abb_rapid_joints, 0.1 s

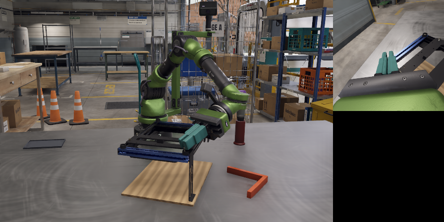R joints 23 48 0 76 -99 83 -85, 435 -400 171, -21 -90 -39, -97 23 0, 6. Camera 859 -1052 431, -58 78 -22, 80 60 0
MoveAbsJ [23.1,47.9,0.0,75.6,-99.0,82.5,-84.8], vmax, fine, tool0;
g_MoveTo 6.0;

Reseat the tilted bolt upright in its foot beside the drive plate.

MoveAbsJ [23.1,47.8,-0.1,75.8,-99.1,82.5,-84.6], vmax, fine, tool0;
g_MoveTo 0.3;
